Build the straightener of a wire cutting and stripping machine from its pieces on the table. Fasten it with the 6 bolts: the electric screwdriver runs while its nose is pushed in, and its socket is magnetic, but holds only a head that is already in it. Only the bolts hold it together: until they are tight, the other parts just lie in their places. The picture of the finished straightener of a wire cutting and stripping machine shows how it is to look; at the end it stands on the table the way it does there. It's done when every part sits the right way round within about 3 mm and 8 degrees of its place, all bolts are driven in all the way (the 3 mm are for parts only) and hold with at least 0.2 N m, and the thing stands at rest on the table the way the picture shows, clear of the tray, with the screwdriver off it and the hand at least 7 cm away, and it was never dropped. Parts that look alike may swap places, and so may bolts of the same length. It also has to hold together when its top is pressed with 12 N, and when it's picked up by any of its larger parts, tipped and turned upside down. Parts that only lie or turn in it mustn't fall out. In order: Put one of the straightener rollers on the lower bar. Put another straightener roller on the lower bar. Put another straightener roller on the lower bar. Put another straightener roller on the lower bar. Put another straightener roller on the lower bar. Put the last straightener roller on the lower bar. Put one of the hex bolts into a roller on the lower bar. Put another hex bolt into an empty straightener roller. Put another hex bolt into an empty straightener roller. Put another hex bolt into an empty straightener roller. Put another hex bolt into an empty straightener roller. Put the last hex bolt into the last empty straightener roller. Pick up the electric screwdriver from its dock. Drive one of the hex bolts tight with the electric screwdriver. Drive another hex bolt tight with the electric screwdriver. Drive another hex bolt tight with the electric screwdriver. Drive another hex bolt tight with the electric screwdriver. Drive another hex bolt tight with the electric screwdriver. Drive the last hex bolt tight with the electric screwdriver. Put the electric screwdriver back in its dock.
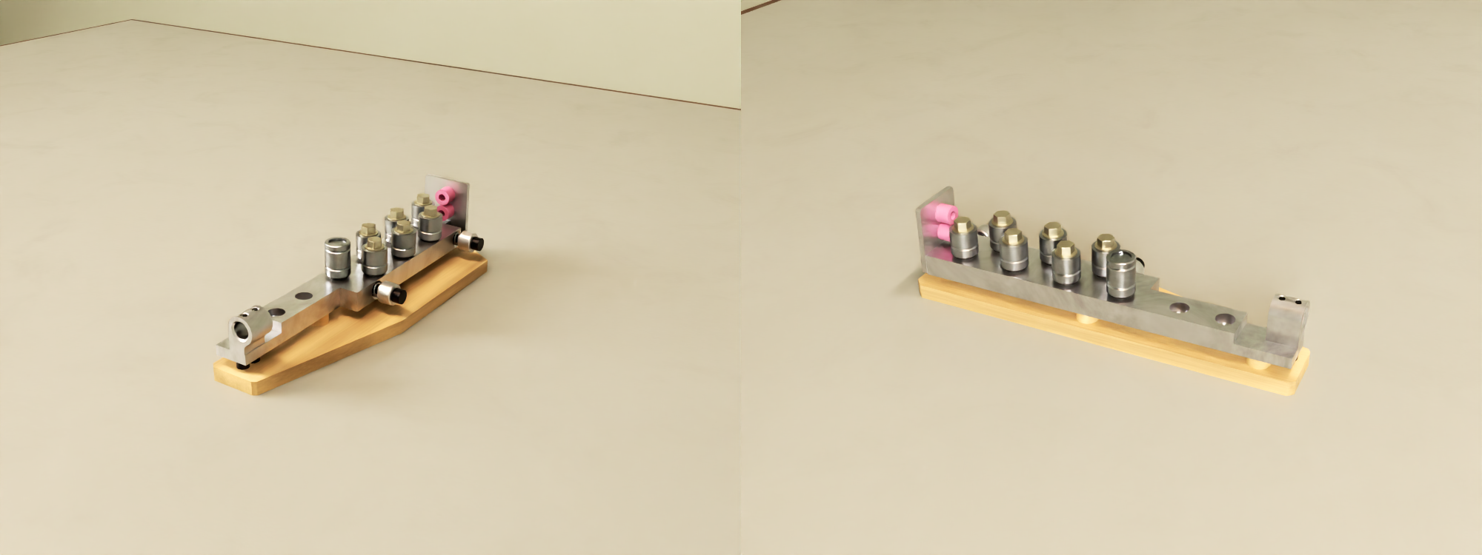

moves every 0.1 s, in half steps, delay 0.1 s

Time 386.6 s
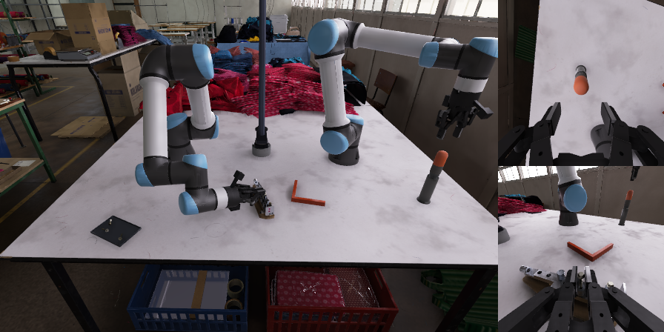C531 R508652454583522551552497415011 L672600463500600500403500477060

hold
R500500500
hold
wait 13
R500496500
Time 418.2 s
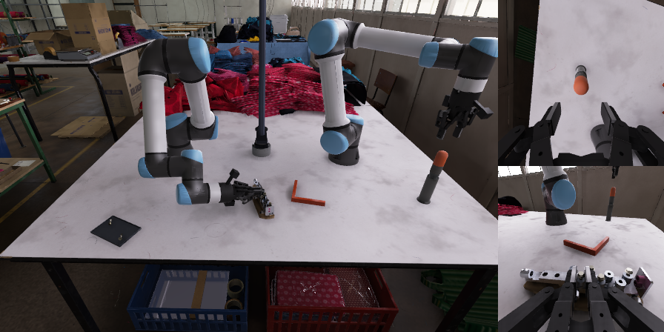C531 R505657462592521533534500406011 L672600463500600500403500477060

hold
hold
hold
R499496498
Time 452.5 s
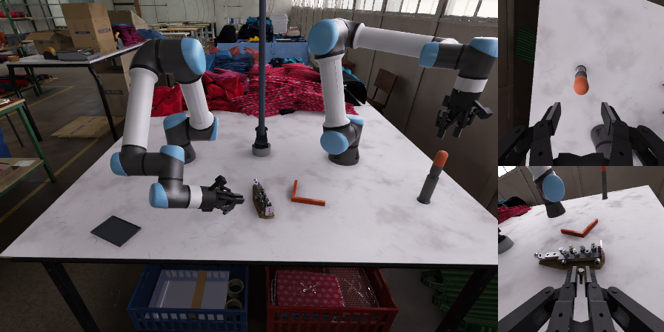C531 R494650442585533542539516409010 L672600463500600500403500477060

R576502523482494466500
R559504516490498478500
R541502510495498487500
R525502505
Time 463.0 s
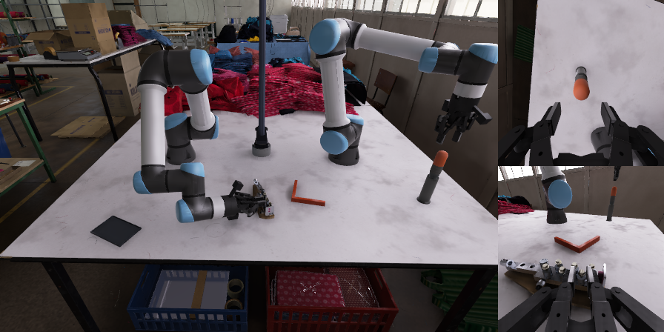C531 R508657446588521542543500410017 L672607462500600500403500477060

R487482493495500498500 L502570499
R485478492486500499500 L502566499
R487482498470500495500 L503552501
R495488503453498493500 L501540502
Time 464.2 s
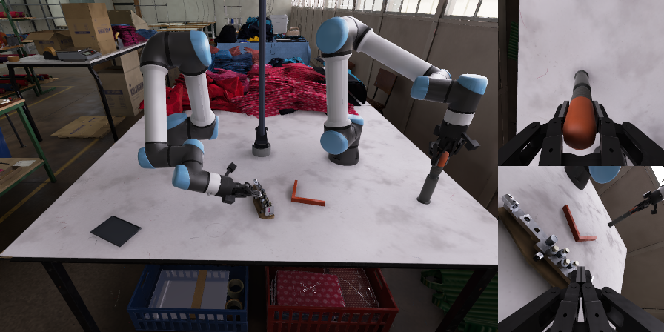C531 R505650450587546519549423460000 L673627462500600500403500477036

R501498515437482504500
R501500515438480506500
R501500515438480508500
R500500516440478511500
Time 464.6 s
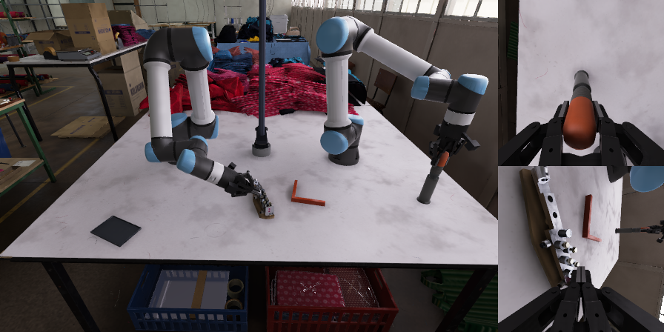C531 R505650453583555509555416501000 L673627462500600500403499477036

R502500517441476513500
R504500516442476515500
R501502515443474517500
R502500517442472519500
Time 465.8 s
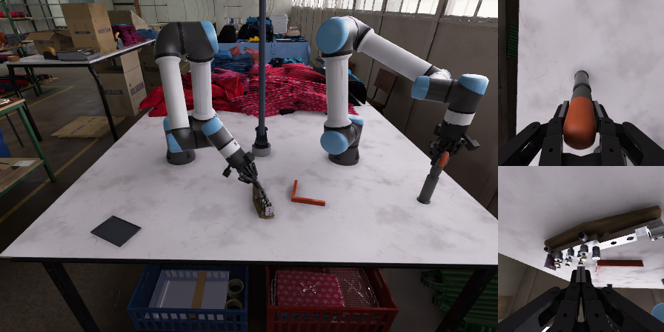C531 R506651463558576472532511594000 L673627462499600500403499477036

R503502514458466536500
R501502515459466538500
R501502515462464539500
R503502514463464540500
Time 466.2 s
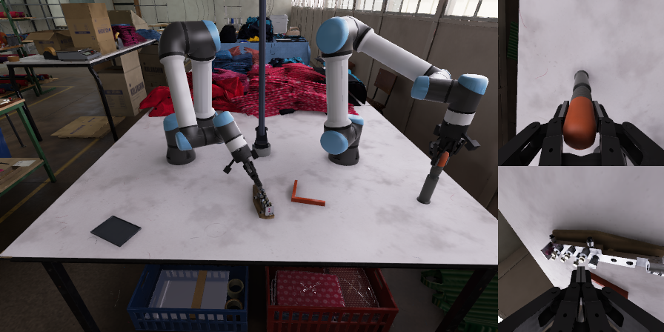C531 R507651466546579460499546589000 L673627462499600500403499477036

R503504514466464543500
R502504517467464545500
R500504516470464546500
R500506516473464546500
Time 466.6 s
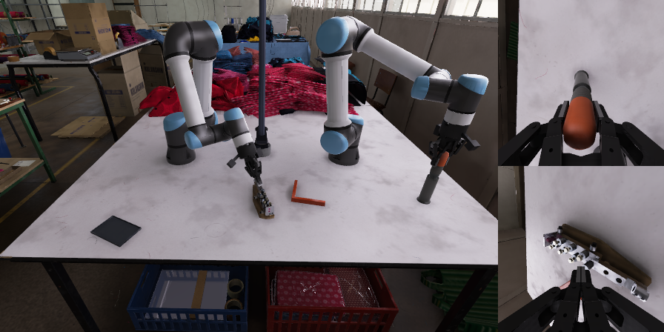C531 R507652470531580449454560565000 L673627462499600500403499477036

R501506515474464548500
R501506515476466549500
R501506515478466552500
R501506515481466553500
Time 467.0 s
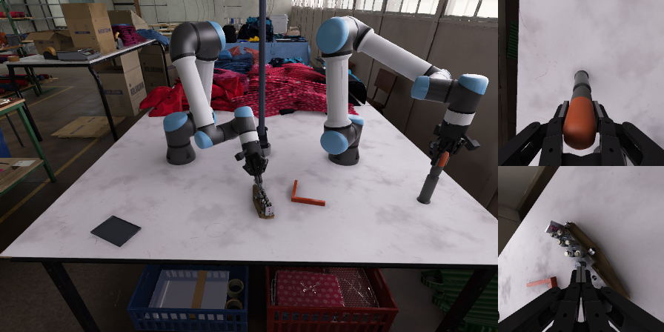C531 R507653473519579442423549541000 L673627462500600500403499477036

R501506515484468551500
R501506515487470548500
R500506513489474540500
R499506512493480533500
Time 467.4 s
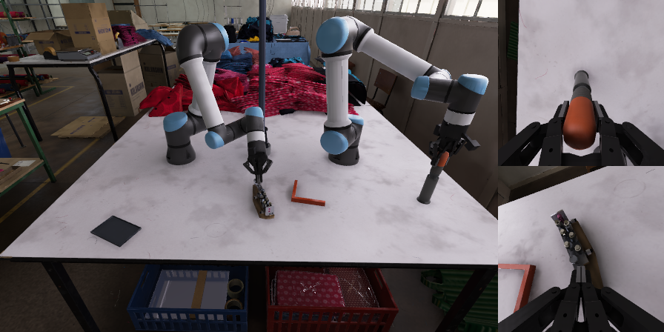C531 R508654476504575434402515512000 L673627462499600500403499477036

R501508511494488523500
R503506510496494514500
R503504505498496505500
R501502502
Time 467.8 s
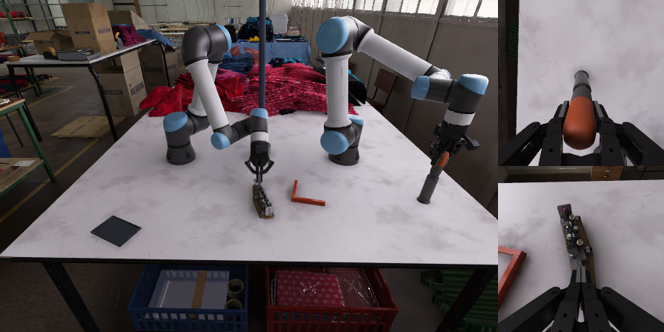C531 R508656478498573431400500503000 L673627462499600500403499477036

hold
hold
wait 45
R502504499
R502512499500502500500
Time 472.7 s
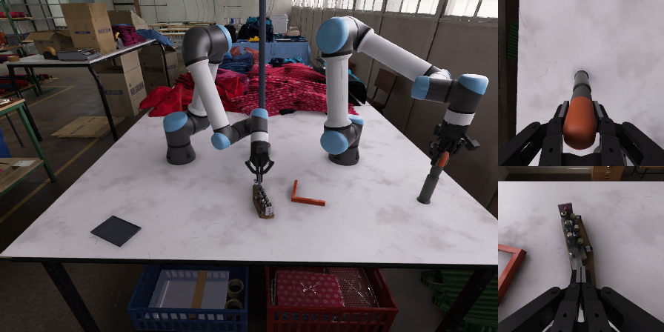C531 R508656478498573432400500503000 L673627462499600500403499477036

R502518499
R501520497
R499516498
R500510500
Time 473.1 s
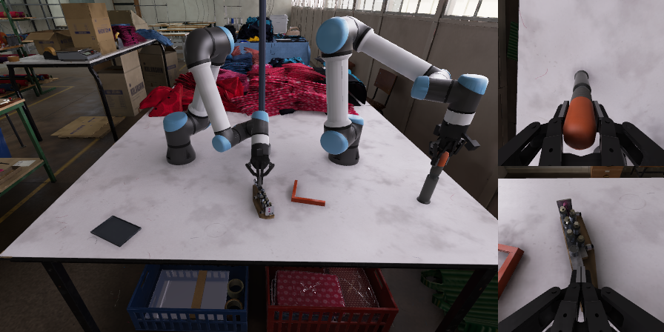C531 R508659478498573432400500504000 L673627462499600500403499477036

R500504500
hold
R500500500
hold
R500502500
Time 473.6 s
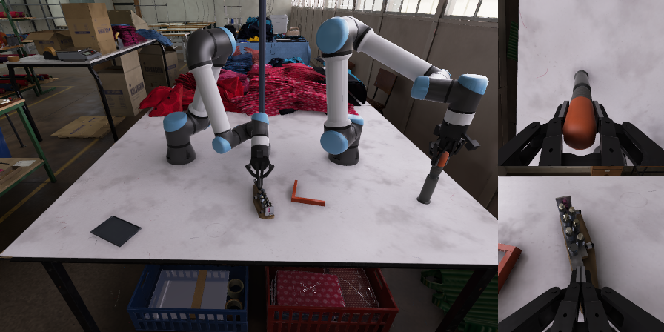C531 R508660478498573431400500504000 L673627462499600500403499477036

R500504500
R500506500
hold
R500510500
hold
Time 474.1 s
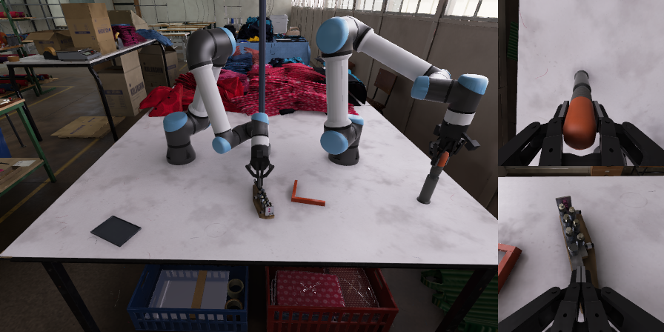C531 R508660478498573431400500504000 L673627462499600500403499477036

R500510500503500501500
hold
hold
hold
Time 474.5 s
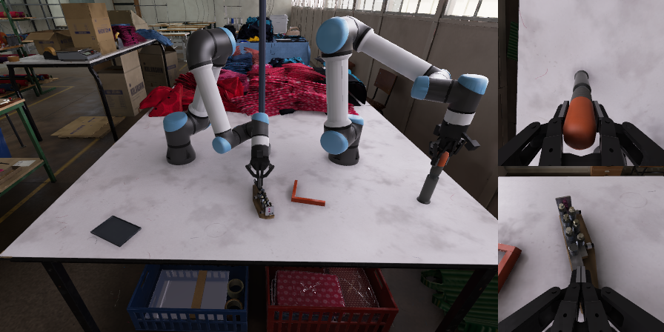C531 R508660478497573431400500504000 L673627462499600500403499477036

hold
hold
hold
R500512500
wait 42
L500496500
L500484500
L498464501
L499442498
L499424498
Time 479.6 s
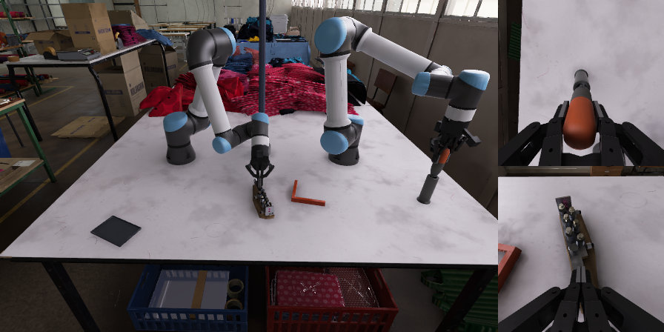C531 R508660478497573431400500504000 L673622462500600500403500477036

L498410501
L500406504
L503418505
L500434504
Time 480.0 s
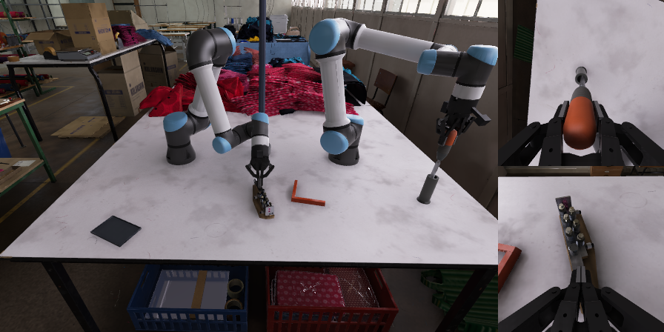C531 R508660478497573431400500504000 L672604463500600499403500477036

L494450501
L478468496
L452482491
L427492487
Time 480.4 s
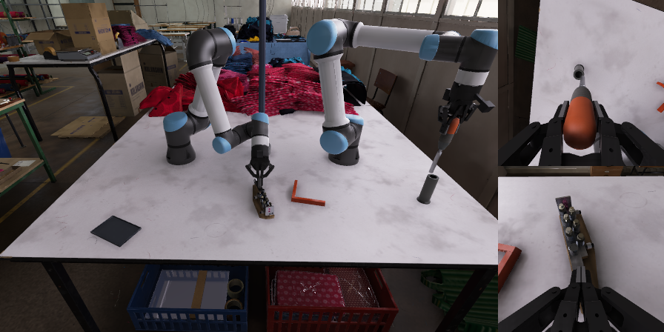C531 R508660478497573431400500504000 L669595463500600500403500477036

L408496486
L399500486
R500510500 L397504485
L397506485
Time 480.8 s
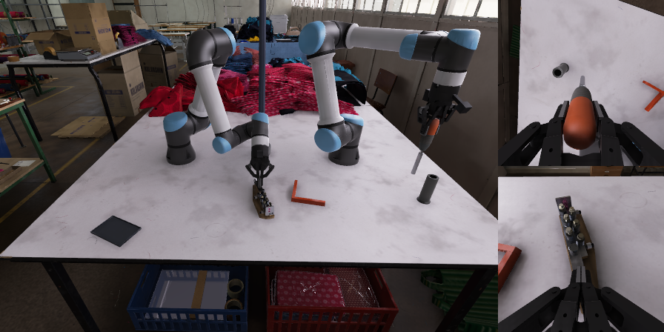C531 R508660478497573431400500504000 L649594460500600500403500477036

L396508488
L394508489
L391506488
R500512500 L393508487
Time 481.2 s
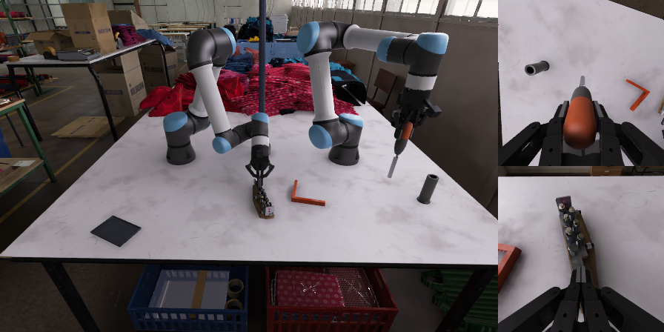C531 R508660478497573431400500504000 L623597457500600500403500477036

L396512488
L396514488
L395514486
L394512484
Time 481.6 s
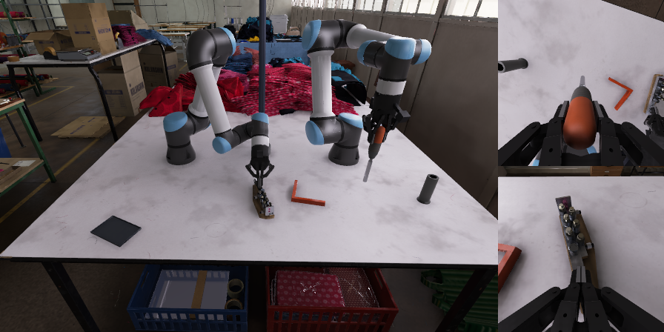C531 R508660478497573431400500504000 L603599455500600500403500477036

L393512482
L393510482
L389508482
R500510500 L385508484
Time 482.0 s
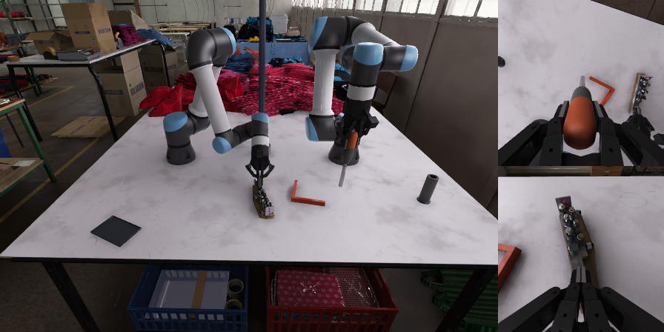C531 R508660478497573431400500504000 L576602451500600500403500477036

L390510486
L392514485
L390516486
R500512500 L394516484
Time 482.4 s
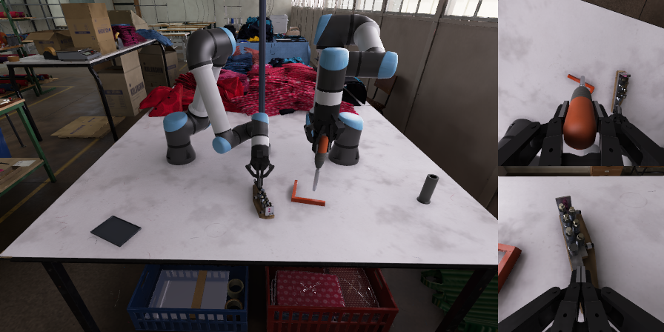C531 R508660478497573431400500504000 L553605448500600500403500477036

L396514483
L398512482
L403510484
L413510485
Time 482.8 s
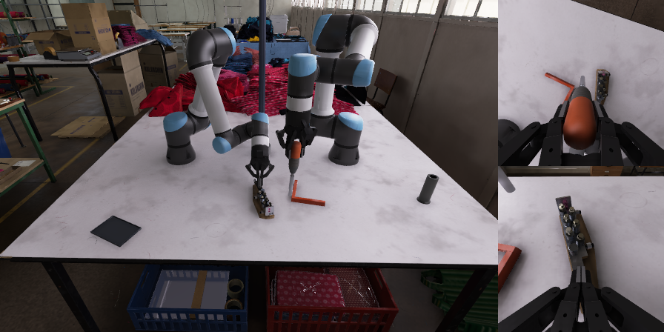C531 R508660478497573431400500504000 L533608446500600500403500477036

L428508489
R500510500 L443506492
L462502493
L481500494
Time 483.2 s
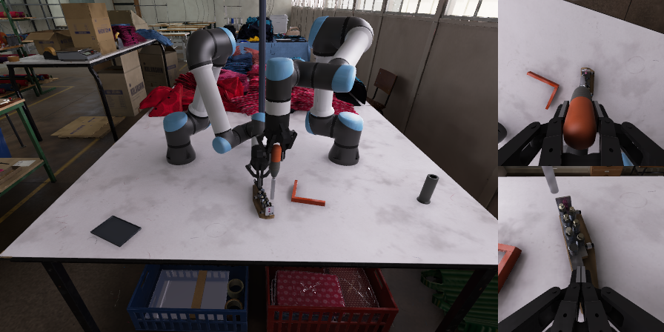C531 R508660478497573431400500504000 L519609444500600500403500477036

R500512500
hold
hold
hold
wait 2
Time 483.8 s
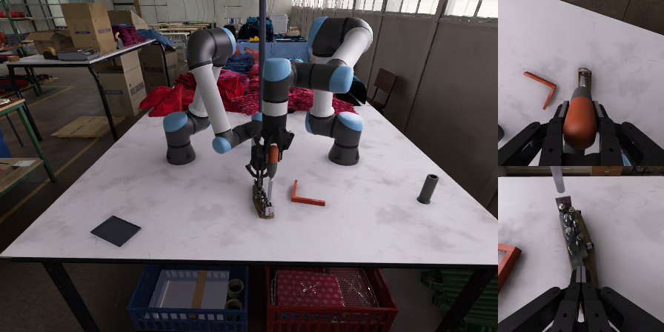C531 R508660478497573431400500504000 L517610443499600500403499477036

hold
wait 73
L499502503
L498506505501500497500
L498512510500500496500
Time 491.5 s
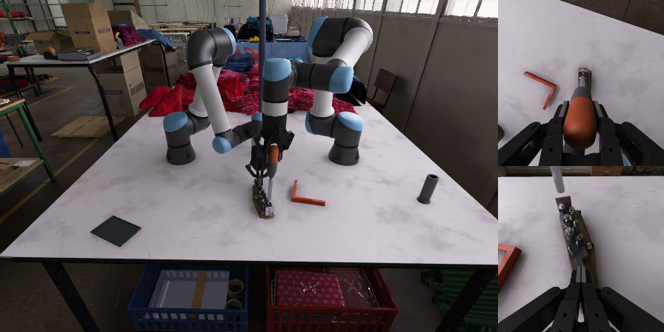C531 R508660478497573431400500504000 L517610444499600500403499477036

L498514510499500494500
L498512508
L498506505
R500510500
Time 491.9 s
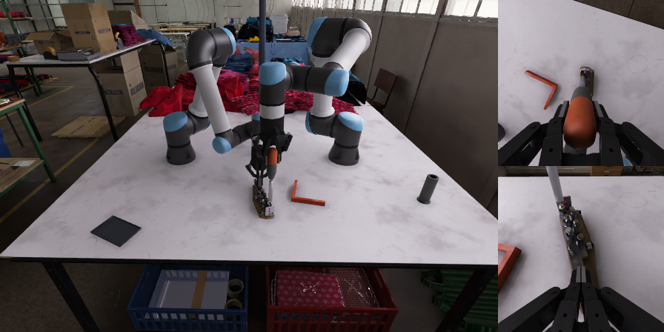C531 R508660478497573431400500504000 L517613446503600500403503477036

hold
hold
R500512500
hold
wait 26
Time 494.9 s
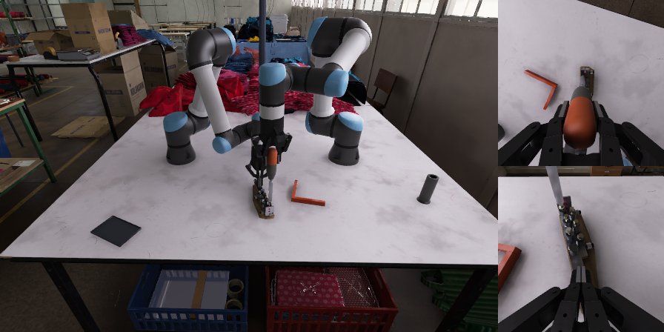C531 R508660478497573431400500504000 L517613446503600500403503477036

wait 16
L499500498
L499504498
L501504497
L501504497
hold
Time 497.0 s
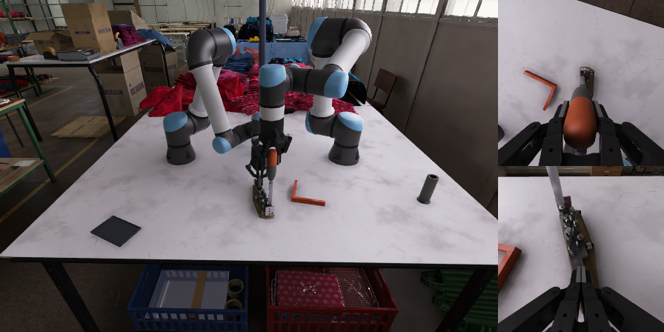C531 R508660478497573431400500504000 L517614445503600500403502477036

L500502500
hold
L500500500
L500500500
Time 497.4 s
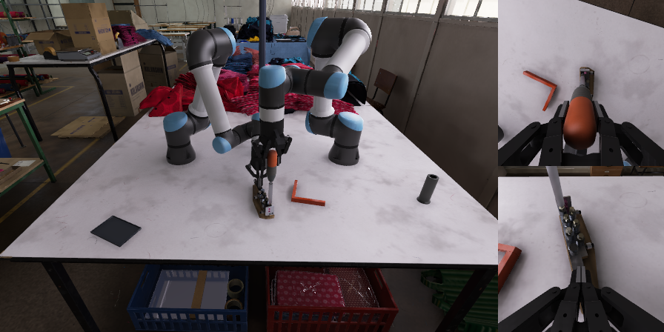C531 R508660478497573431400500504000 L517615445503600500403503477036

hold
L500500500
L500500500
L500502500
hold
L500498500
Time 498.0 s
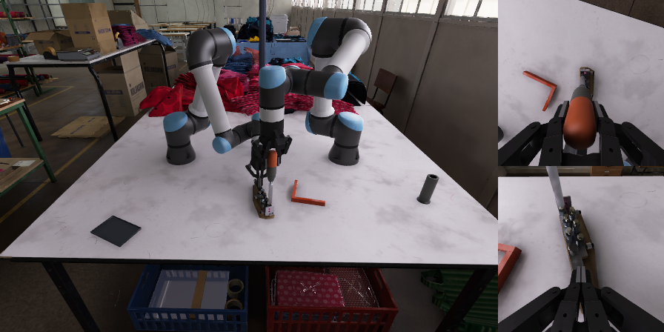C531 R508660478497573431400500504000 L517615445503600500403503477036

hold
hold
hold
hold
hold
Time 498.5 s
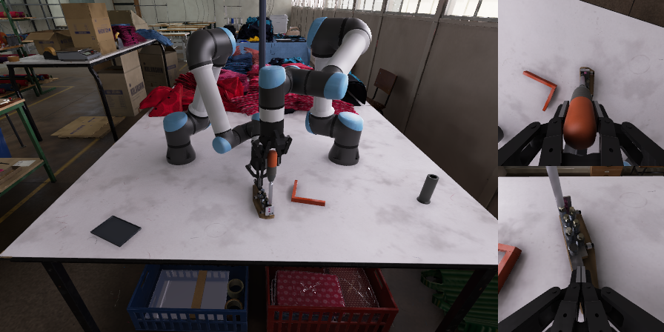C531 R508660478497573431400500504000 L517615445503600500403503477036

hold
L500500500
hold
L500502500
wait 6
L501496502500498500500
L501490502500496500500
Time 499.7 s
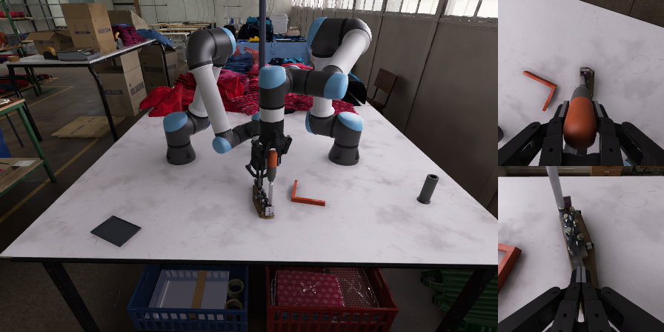C531 R508660478497573431400500504000 L517615446503600500403503476036

L501486502500486500500
L501490502500474500500
L500496500500470500500
L500500500500474500500
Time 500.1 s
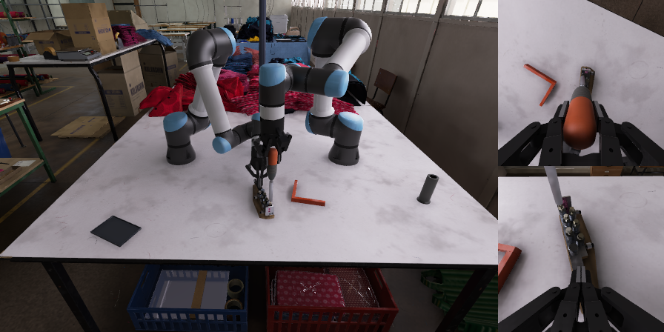C531 R508660478497573431400500504000 L517613446503600500408503461036

L500500500500482500500
L500498500498490501500
hold
L500498500500498500500
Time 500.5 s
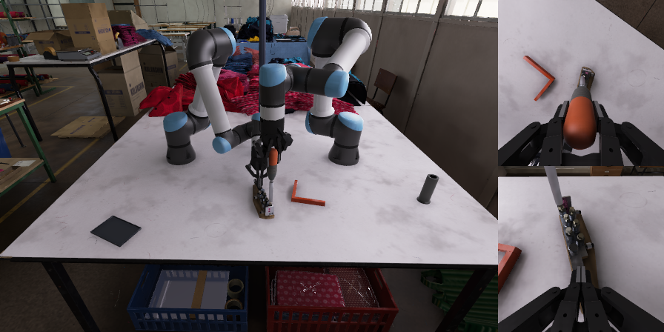C531 R508660478497573431400500504000 L517614446502600500412502453036

hold
hold
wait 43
L500500500500494500500
L498500501500486500500
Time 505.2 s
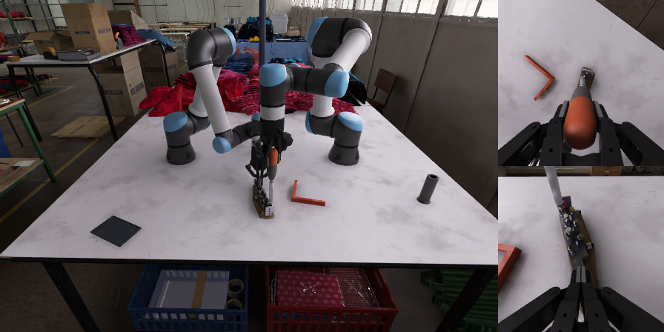C531 R508660478497573431400500504000 L517614446503600500413502451036

L497502499500482500500
L497502499500482500500
L500502500500486500500
L500500500
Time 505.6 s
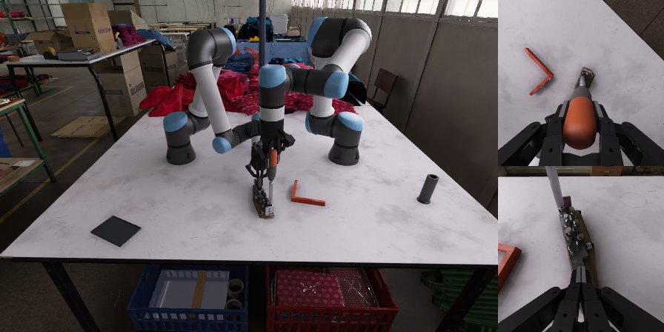C531 R508660478497573431400500504000 L517614446503600501420502441036

L500500500
L500502500
hold
L500500500
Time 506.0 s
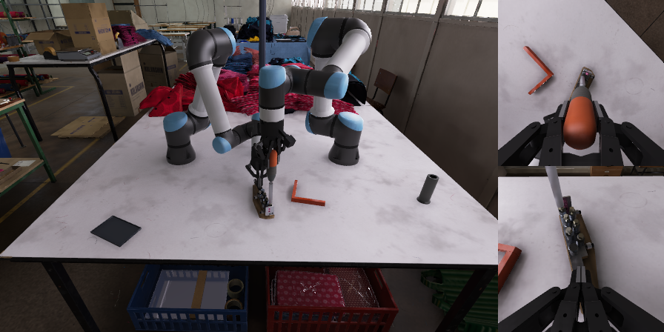C531 R508660478497573431400500504000 L517615446503600501420502440036

L500498500
hold
hold
hold
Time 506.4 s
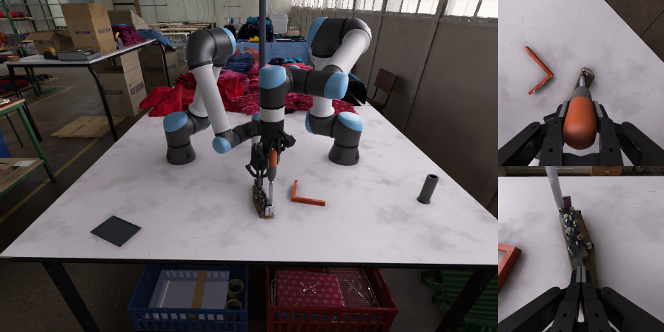C531 R508660478497573431400500504000 L517615446502600501420502440036

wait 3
L500500500
hold
L500502500
hold
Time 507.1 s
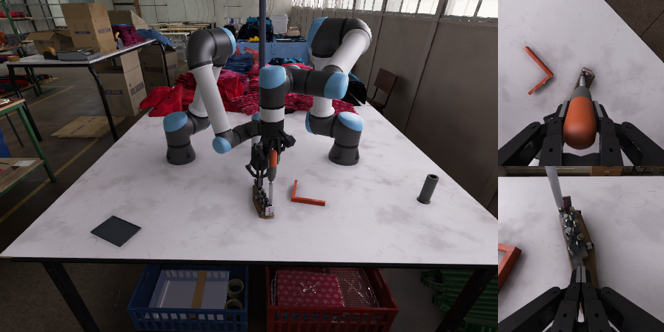C531 R508660478497573431400500504000 L517615446502600501420502440036

hold
hold
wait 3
L500496500
L501490502500496500500
